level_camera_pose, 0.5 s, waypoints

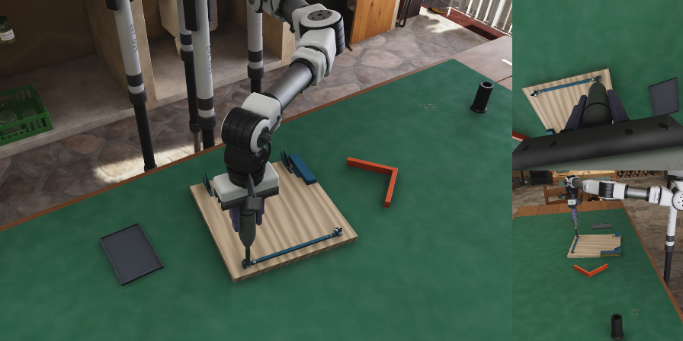R -17 735 666, 0 100 0, -92 0 -39, 35. Base. Camera 896, 0 67 74, 100 0 0
R496684416500600500408500461035 B500500500

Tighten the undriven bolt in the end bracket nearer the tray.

R495680419500600500408500461000
